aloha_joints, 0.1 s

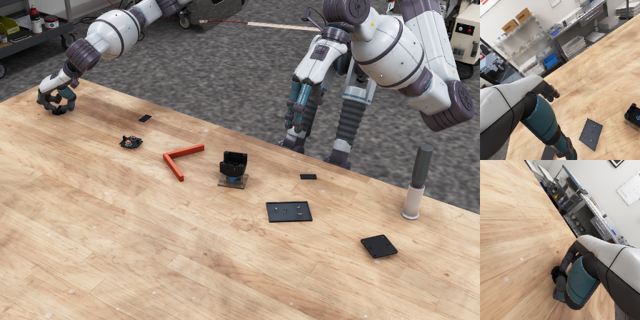R joints 46 57 -27 81 20 -84 71, 665 -702 766, -18 -10 -98, 43 -90 2, 4, tips 24 41 133, 27 76 135, 9 54 93. L joints 62 35 -22 120 34 -105 35, 696 218 1065, 0 0 -100, -100 0 0, 119, tips 21 14 152, 30 -130 154, 6 -130 154. Torso joints 480. Base. Camera 1772 676 1699, -71 -42 -56, -52 85 3
[1.091, 0.602, -0.387, 2.098, 0.596, -1.840, 0.612, 1.00, 0.021, 0.014, 0.152, 0.030, -0.130, 0.154, 0.006, -0.130, 0.154, 0.799, 0.987, -0.475, 1.408, 0.350, -1.460, 1.245, 0.03, 0.024, 0.041, 0.133, 0.027, 0.076, 0.135, 0.009, 0.054, 0.093, 0.480, 0.000, 0.000, 0.000]

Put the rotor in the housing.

[1.092, 0.602, -0.387, 2.098, 0.596, -1.840, 0.612, 1.00, 0.021, 0.014, 0.152, 0.030, -0.130, 0.154, 0.006, -0.130, 0.154, 0.801, 0.988, -0.474, 1.410, 0.354, -1.463, 1.242, 0.03, 0.024, 0.041, 0.133, 0.026, 0.076, 0.135, 0.009, 0.054, 0.093, 0.480, 0.000, 0.000, 0.000]
